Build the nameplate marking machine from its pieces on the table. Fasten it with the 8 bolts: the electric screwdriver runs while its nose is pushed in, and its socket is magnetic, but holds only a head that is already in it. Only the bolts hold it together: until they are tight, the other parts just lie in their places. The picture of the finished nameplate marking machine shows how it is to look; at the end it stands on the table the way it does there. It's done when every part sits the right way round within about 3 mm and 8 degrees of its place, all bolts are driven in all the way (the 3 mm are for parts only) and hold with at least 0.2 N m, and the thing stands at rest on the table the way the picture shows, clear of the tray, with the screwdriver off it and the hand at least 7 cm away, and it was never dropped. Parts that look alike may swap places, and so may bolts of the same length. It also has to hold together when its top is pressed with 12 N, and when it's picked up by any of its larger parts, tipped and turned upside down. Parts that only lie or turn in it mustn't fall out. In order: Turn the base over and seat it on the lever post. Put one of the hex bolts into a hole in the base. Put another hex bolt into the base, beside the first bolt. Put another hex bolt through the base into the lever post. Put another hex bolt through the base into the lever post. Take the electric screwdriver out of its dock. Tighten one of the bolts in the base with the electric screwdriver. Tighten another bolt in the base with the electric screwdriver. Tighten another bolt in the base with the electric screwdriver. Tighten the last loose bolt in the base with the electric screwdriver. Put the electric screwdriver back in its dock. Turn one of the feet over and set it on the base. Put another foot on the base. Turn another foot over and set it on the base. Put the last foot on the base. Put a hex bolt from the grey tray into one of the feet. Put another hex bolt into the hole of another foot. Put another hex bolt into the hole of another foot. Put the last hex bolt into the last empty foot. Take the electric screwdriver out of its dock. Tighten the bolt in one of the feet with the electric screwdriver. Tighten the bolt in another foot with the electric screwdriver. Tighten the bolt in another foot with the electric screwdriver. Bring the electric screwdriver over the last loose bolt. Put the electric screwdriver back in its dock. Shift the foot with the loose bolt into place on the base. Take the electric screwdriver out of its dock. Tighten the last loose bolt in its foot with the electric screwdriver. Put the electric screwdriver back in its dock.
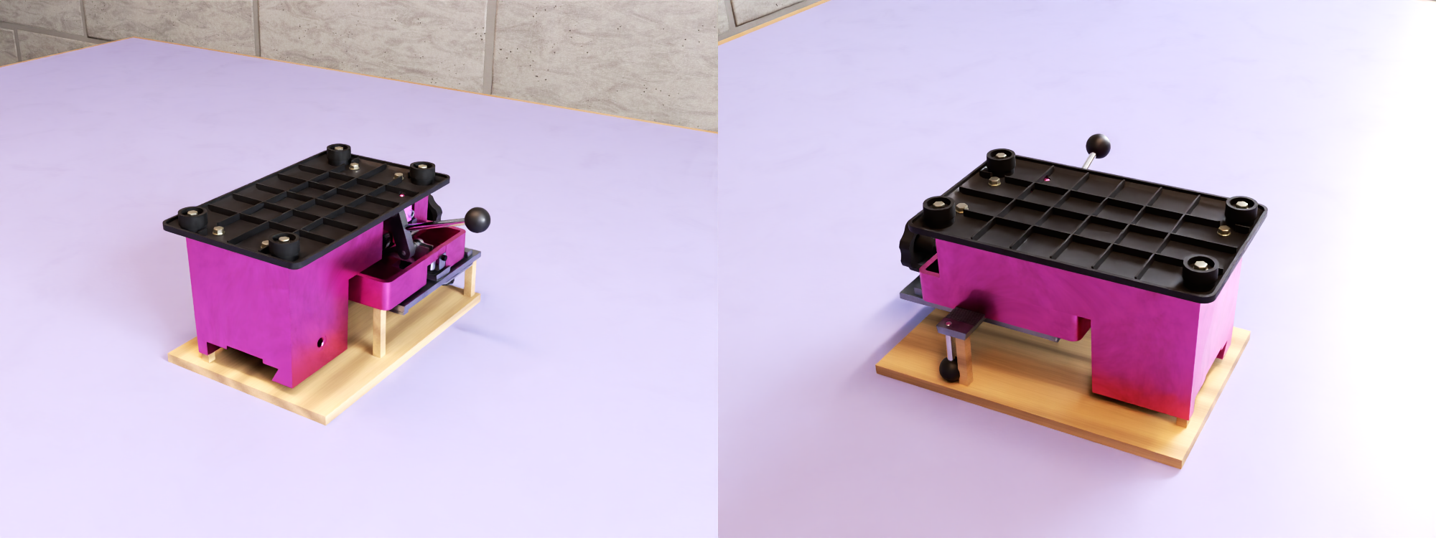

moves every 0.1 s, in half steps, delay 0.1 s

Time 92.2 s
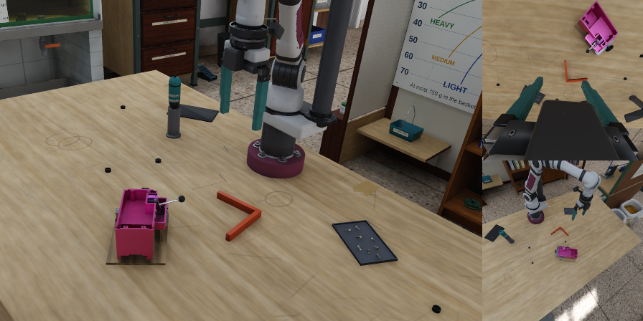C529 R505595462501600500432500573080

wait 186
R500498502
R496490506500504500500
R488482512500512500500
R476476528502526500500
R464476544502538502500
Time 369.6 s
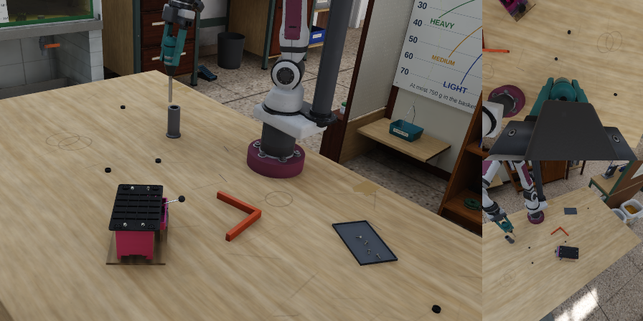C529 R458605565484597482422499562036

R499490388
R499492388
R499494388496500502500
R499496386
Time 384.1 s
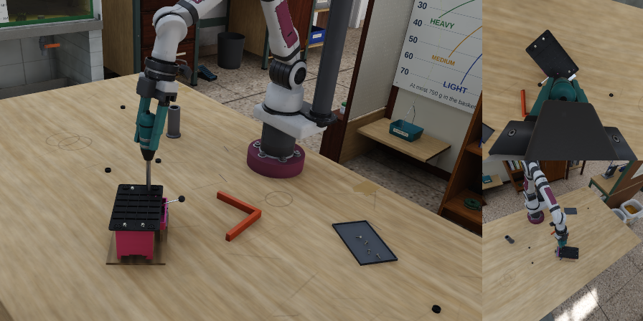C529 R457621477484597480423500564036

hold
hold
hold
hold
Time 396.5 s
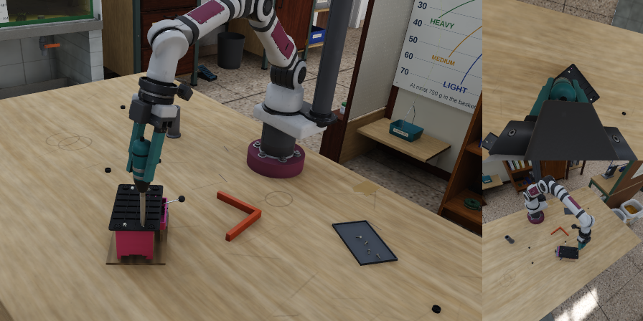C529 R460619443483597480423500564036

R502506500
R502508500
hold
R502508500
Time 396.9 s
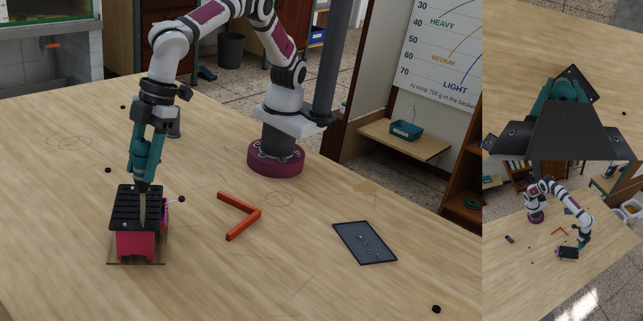C529 R460620443483596480423499564036

R502508500
R502508500
R502508500
hold
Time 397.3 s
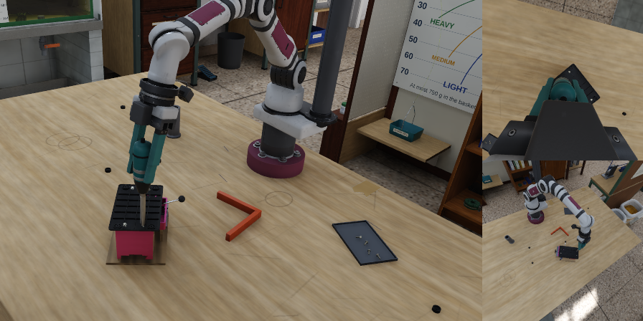C529 R460620443483596480423499564036

R502508500
hold
hold
hold
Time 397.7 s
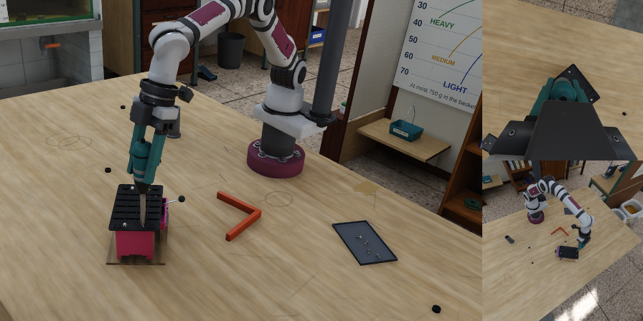C529 R460620443483596480423499564036

hold
hold
hold
hold
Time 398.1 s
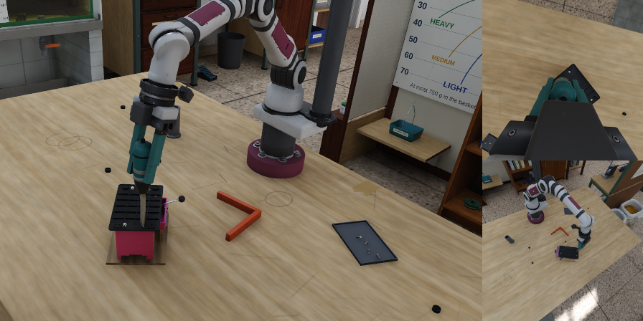C529 R460620443483596480423499564036

hold
R502504500
R502498500
R502496500
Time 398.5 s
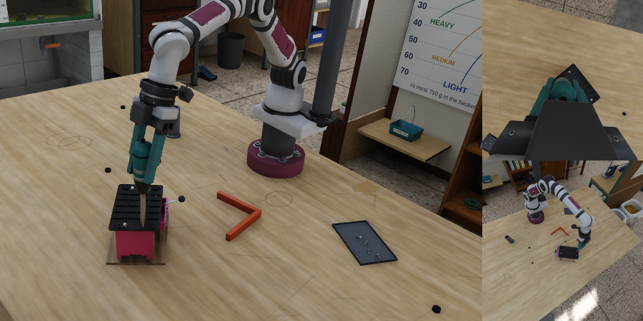C529 R460620443483596480423499564036

R502496500
R502494500
R500494500
hold
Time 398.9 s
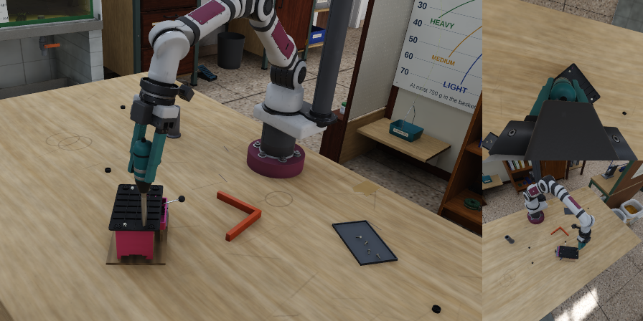C529 R460620443483597480423500564036

R500498502
hold
R500502500
R500504500
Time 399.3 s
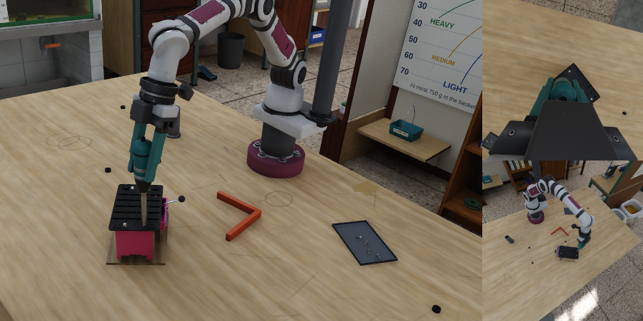C529 R460619443483597480423500564036

R502504500
R502506500
R500508500
R500508500
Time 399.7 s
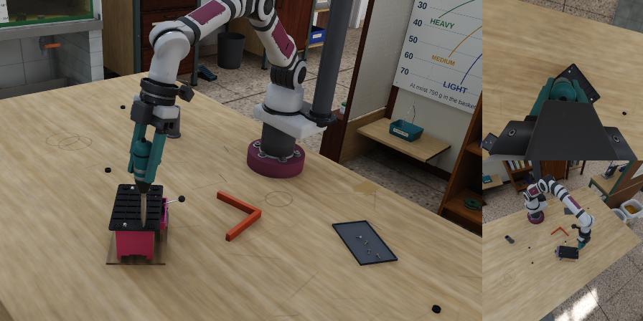C529 R460620443483596480423499564036

R500508500
hold
hold
hold
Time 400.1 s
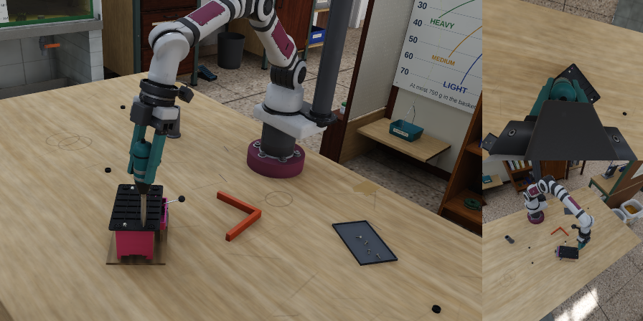C529 R460620443483597480423500564036

hold
hold
hold
hold
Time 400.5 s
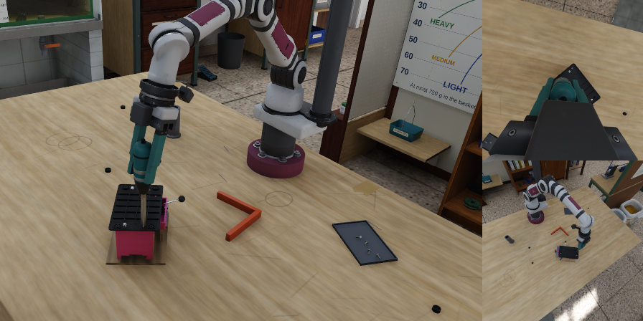C529 R460620443483597480423500564036

hold
hold
R502508500
hold
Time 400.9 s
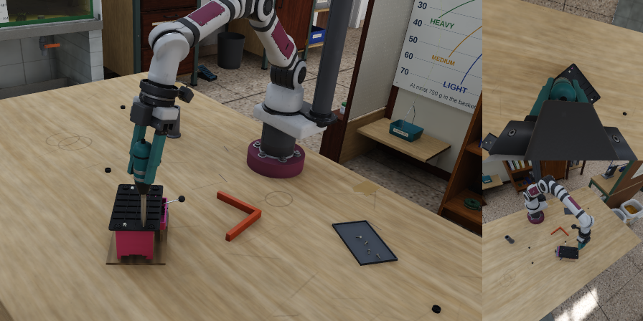C529 R460620443483597480423500564036

R500508500
R500508500
R500510500
hold
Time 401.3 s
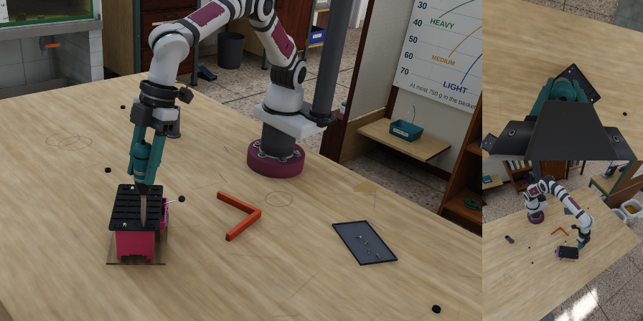C529 R460621443483597480423500564036

hold
hold
hold
hold
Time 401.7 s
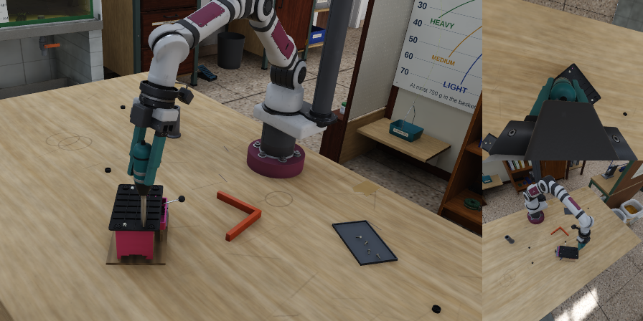C529 R460621443483597480423500564036

hold
hold
hold
hold
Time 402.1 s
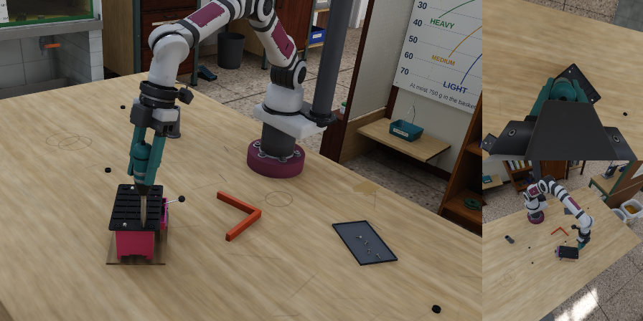C529 R460621443483597480423500564036

hold
hold
hold
hold
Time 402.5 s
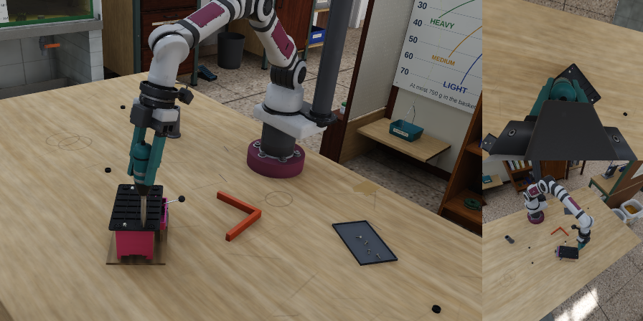C529 R460621443483597480423500564036

hold
hold
hold
hold
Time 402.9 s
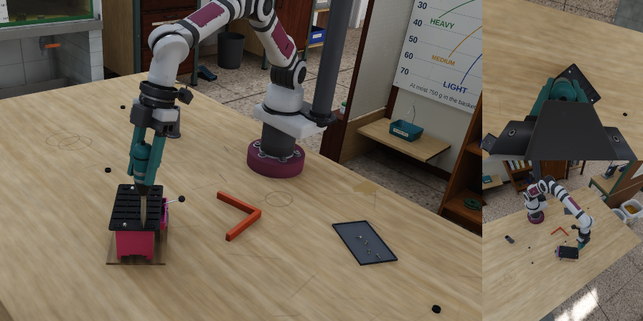C529 R460621443483597480423500563036

hold
hold
hold
hold
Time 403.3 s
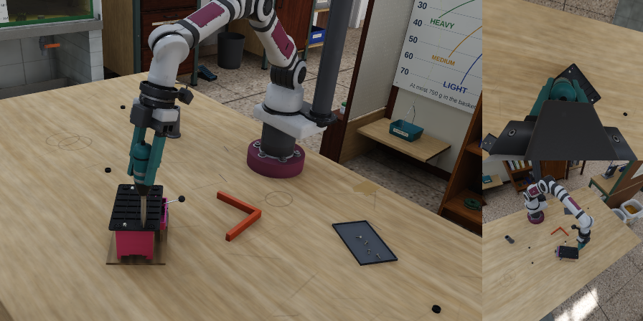C529 R460621443483597480423500564036

hold
hold
R500502500
R500494500
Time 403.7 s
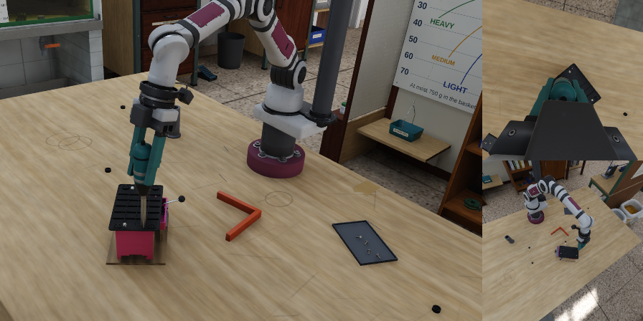C529 R460621443483597480423500564036

R496484500
R488468498
R476460494
R464470492
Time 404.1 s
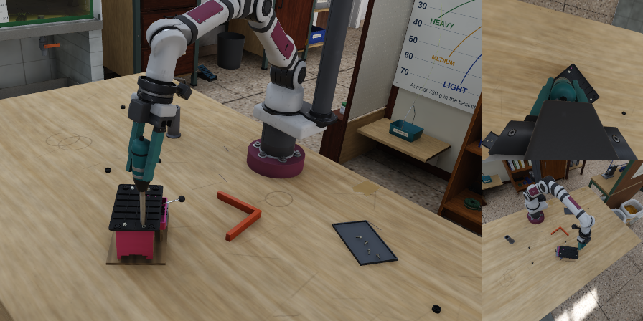C529 R459618443484597480423500564036

R460484492
R468494494
R476500496
R486504498
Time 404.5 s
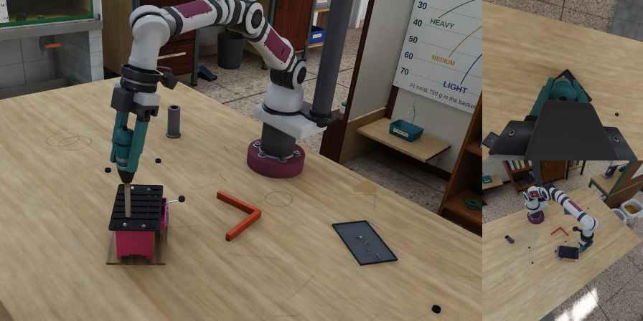C529 R452614441484597480423500564036

R494504500
R498502500
hold
hold
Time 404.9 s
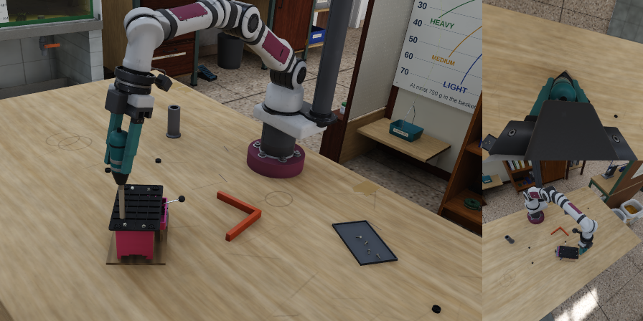C529 R450615441483597480423500564036

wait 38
R502502502
R502506502
R504508504
R504508504
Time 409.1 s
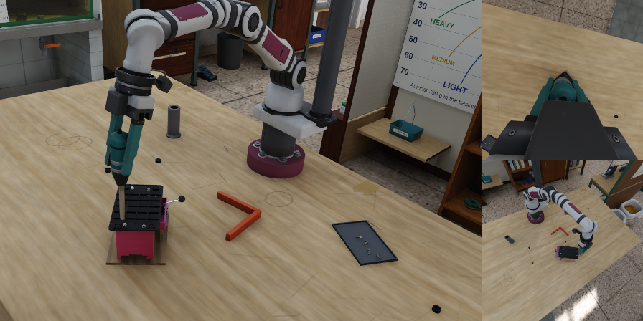C529 R450616441483597480423500564036

R504506502
R502504502
R500504502
R500504502
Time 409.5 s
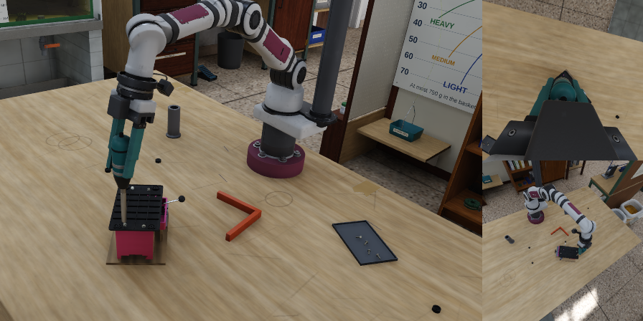C529 R451617442483597480423500564036

hold
hold
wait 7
R500500500
R502502500
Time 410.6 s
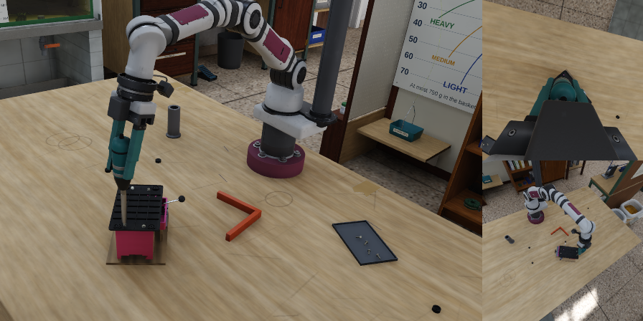C529 R451618442483597480423500564036

R502504502
R500502502
hold
R500500500
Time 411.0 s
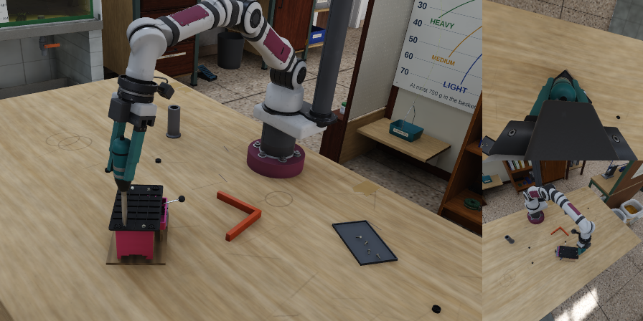C529 R451619442483597480423500564036

hold
R500502500
hold
R502502500
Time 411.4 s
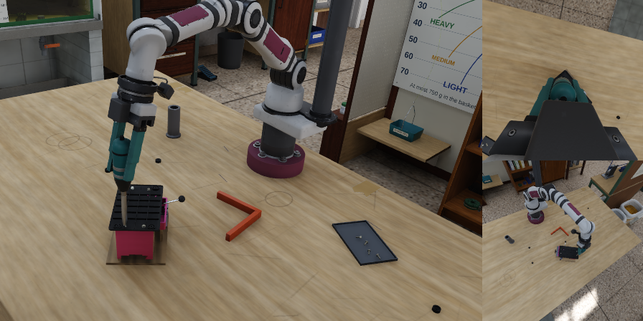C529 R451619442483597480423500564036

hold
R502504500
R502506502
R502508502
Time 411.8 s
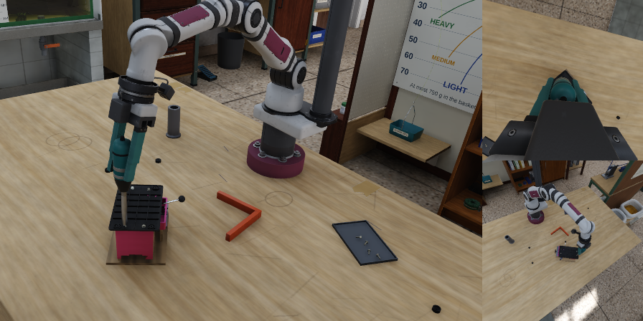C529 R451619442483597480423499564036

hold
R502508502
R502508500
R502508500
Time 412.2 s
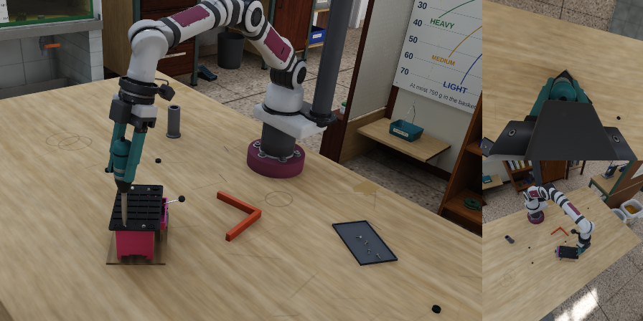C529 R451620442483596480423500564036

R502510500
hold
hold
hold
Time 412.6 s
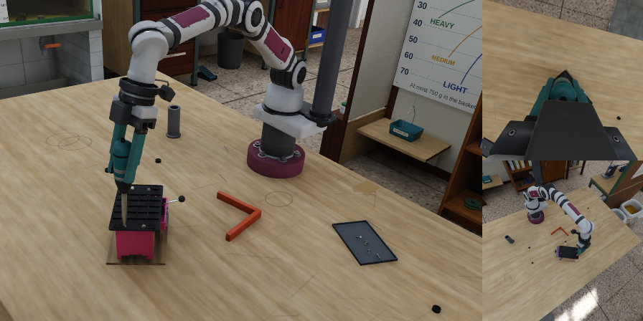C529 R451620442483596480423499564036

hold
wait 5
R502506500
R502502500
R502498500
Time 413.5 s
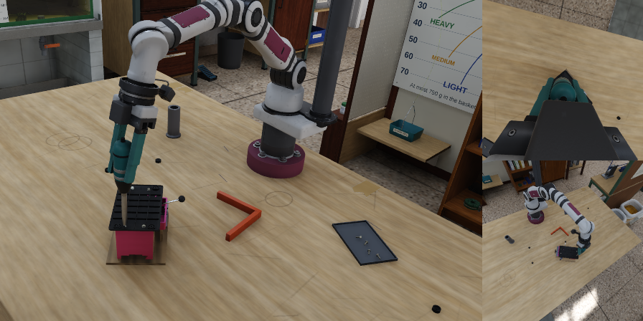C529 R451620442483596480423499564036

R502496502
R502496502
hold
hold
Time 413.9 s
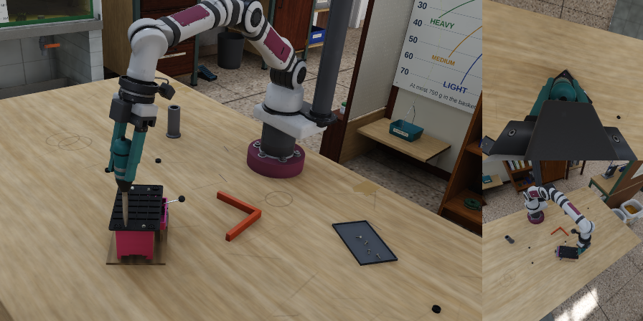C529 R451619442483597480423500564036

R502498500
R502500500
R500502500
R500502500
R500504500
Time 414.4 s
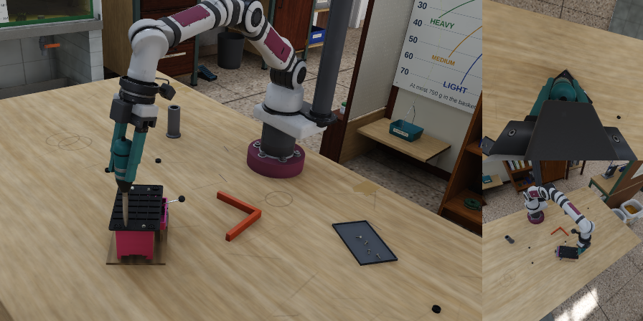C529 R451620442483597480423500564036

R502504500
R502508500
R500508500
R500508500
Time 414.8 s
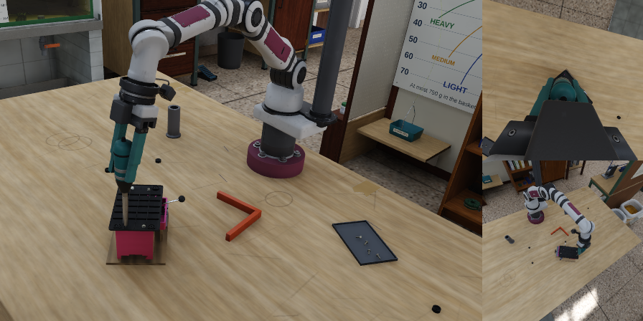C529 R451620442483597480423499564036

R500510500
hold
hold
hold
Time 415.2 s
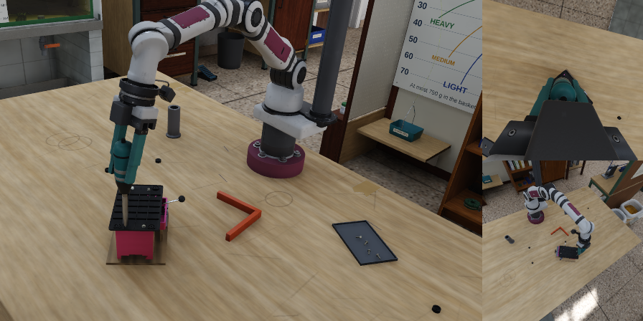C529 R451621442483597480423500564036

hold
hold
hold
hold
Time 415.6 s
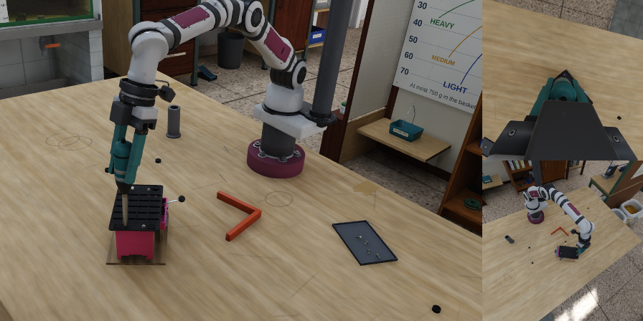C529 R451621442483597480423500564036

hold
hold
hold
hold
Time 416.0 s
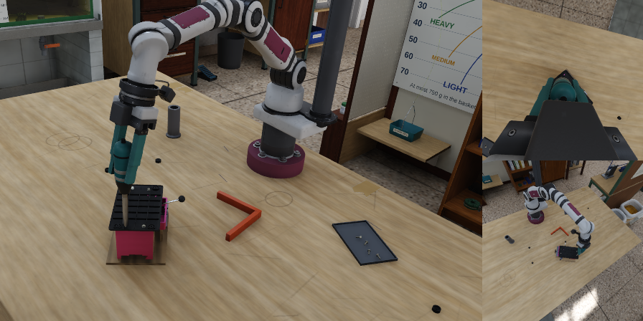C529 R451621442483597480423500564036

R502508500
R502510500
hold
hold
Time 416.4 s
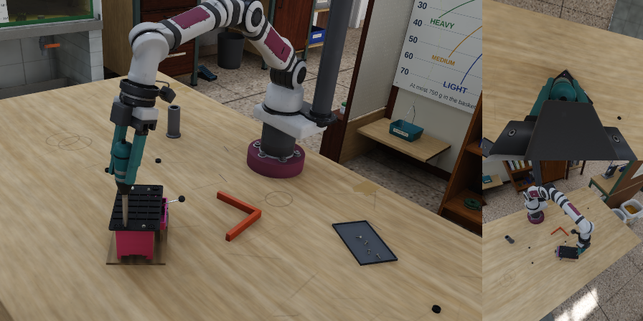C529 R451621442483596480423499564036

R500508500
hold
hold
R502508500
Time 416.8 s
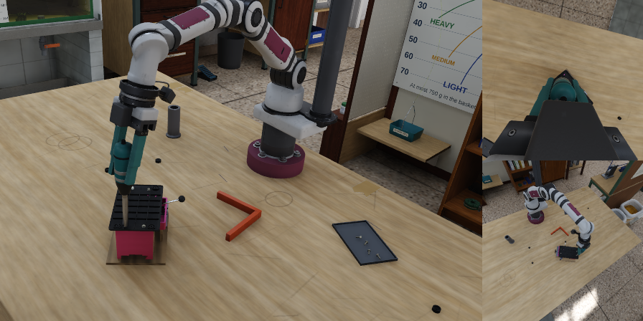C529 R451621442483597480423499564036

hold
hold
hold
hold
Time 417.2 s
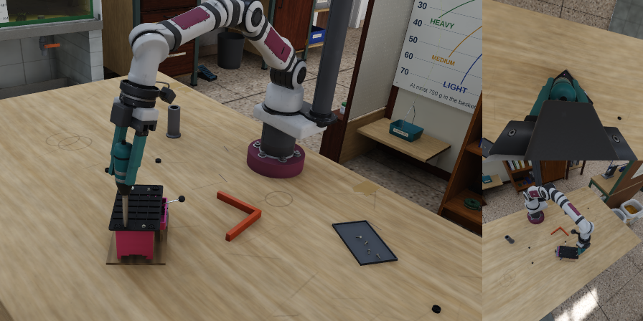C529 R451621442483596480423499564036

hold
hold
hold
hold
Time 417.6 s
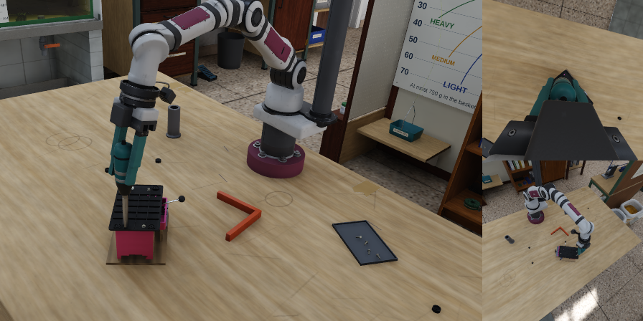C529 R451621442483596480423499564036

hold
hold
hold
hold
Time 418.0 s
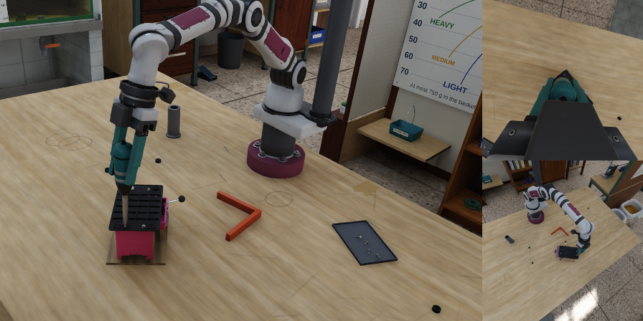C529 R451621442483596480423499564036

hold
hold
hold
hold
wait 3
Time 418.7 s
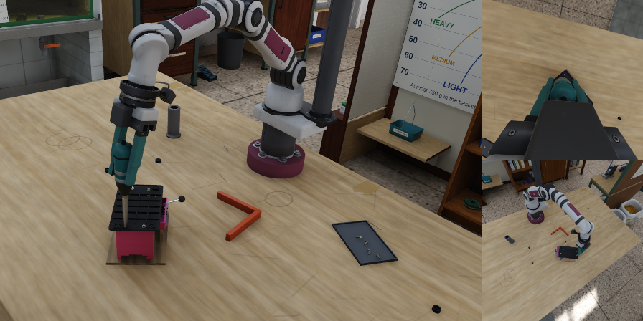C529 R451621442483596480423499564036

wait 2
R502498500
R502486502
R500470514
R498450532
R493452558
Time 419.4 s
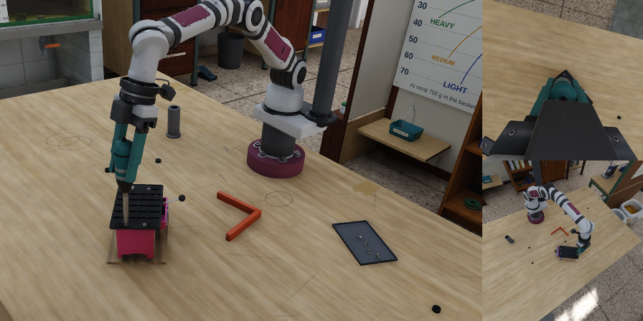C529 R451619443483597480423500564036

R489464584
R487480594
R485490590
R487500580
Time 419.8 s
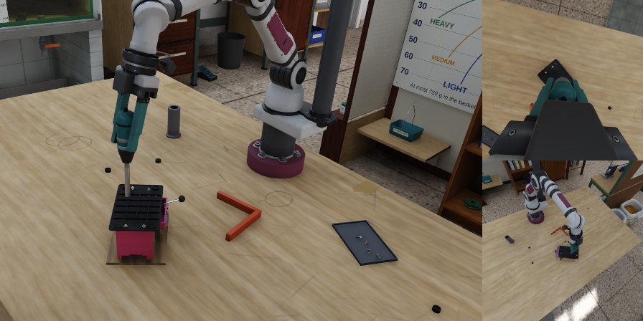C529 R450611458483596479423500564036

R491506566
R496510546
R496512530
R498512516
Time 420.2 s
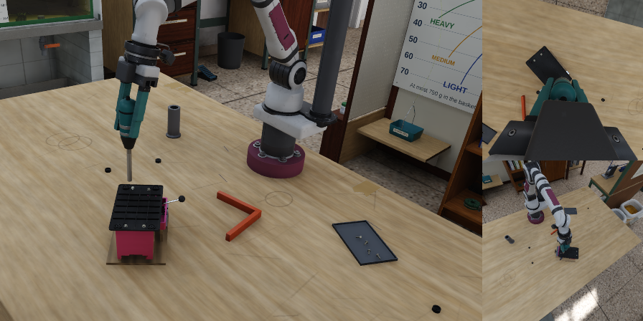C529 R448612472483596480423500564036

R498510506
hold
hold
hold
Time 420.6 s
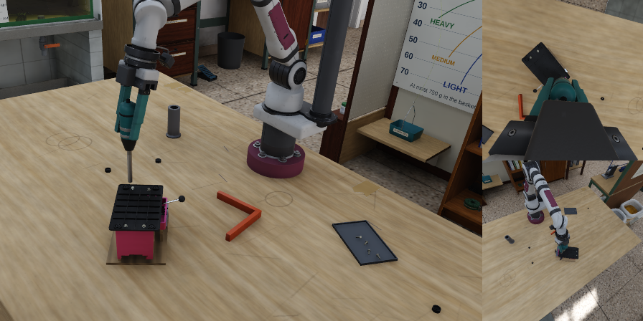C529 R447615474484597480423500564036

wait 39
R502504502
R502508504
R502508504
R502508504
